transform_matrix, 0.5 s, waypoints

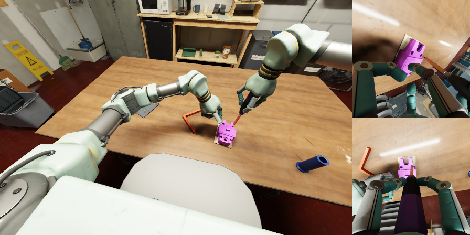R 512 -199 197, 1 2 -100, -70 -72 -2, 26, tips 0 -20 144, 17 12 144, -19 12 144. L 505 -114 97, 0 -61 -80, 76 -52 39, 9, tips 0 0 147, 17 -9 108, -16 -9 108. Base. Camera 102 15 559, 61 14 -78, 22 -98 0
right matrix: 0.717 -0.697 0.012 0.512 -0.697 -0.717 0.016 -0.199 -0.003 -0.020 -1.000 0.197; gripper: 0.026; thumb: 0.000 -0.020 0.144; index: 0.017 0.012 0.144; middle: -0.019 0.012 0.144
left matrix: 0.649 0.761 -0.002 0.505 0.604 -0.517 -0.606 -0.114 -0.462 0.392 -0.795 0.097; gripper: 0.009; thumb: 0.000 0.000 0.147; index: 0.017 -0.009 0.108; middle: -0.016 -0.009 0.108
base: 0.000 0.000 0.000

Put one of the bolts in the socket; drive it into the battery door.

right matrix: 0.717 -0.697 0.011 0.510 -0.697 -0.717 0.016 -0.199 -0.003 -0.020 -1.000 0.185; gripper: 0.011; thumb: -0.002 -0.004 0.136; index: -0.012 0.002 0.126; middle: 0.015 -0.005 0.119
left gripper: 0.010; index: 0.017 -0.010 0.108
